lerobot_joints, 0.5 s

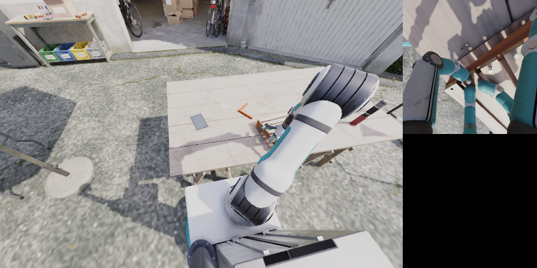R joints 50 33 109 0 38 34, 385 -387 834, 0 0 -100, 10 -99 0, 20, tips 0 -16 132, 111 -36 131, 12 17 133, -10 14 133, -111 -36 130. Torso joints 637. Base. Head -11 55. Camera 13 171 1573, 57 -11 -82, -18 -98 0
{"j1.pos": 50.0, "j2.pos": 32.8, "j3.pos": 109.0, "j4.pos": 0.0, "j5.pos": 37.9, "j6.pos": 34.4, "grip.pos": 13, "thumb_x.pos": 0.0, "thumb_y.pos": -16.4, "thumb_z.pos": 132.3, "index_x.pos": 110.8, "index_y.pos": -36.0, "index_z.pos": 131.1, "middle_x.pos": 11.9, "middle_y.pos": 16.7, "middle_z.pos": 132.6, "ring_x.pos": -9.7, "ring_y.pos": 13.8, "ring_z.pos": 132.5, "little_x.pos": -111.5, "little_y.pos": -35.9, "little_z.pos": 130.4, "t1.pos": 637.2, "forward.pos": 0.0, "left.pos": 0.0, "turn_left.pos": 0.0, "pan.pos": -10.6, "tilt.pos": 54.7}

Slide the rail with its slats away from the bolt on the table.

{"j1.pos": 51.4, "j2.pos": 26.3, "j3.pos": 111.6, "j4.pos": 0.1, "j5.pos": 41.9, "j6.pos": 32.9, "grip.pos": 11, "thumb_x.pos": 0.0, "thumb_y.pos": -14.8, "thumb_z.pos": 131.9, "index_x.pos": 111.5, "index_y.pos": -36.1, "index_z.pos": 130.4, "middle_x.pos": 9.9, "middle_y.pos": 14.7, "middle_z.pos": 132.9, "ring_x.pos": -9.0, "ring_y.pos": 12.2, "ring_z.pos": 131.7, "little_x.pos": -111.6, "little_y.pos": -36.4, "little_z.pos": 129.9, "t1.pos": 637.1, "forward.pos": 0.0, "left.pos": -0.2, "turn_left.pos": 0.0, "pan.pos": -10.6, "tilt.pos": 54.6}
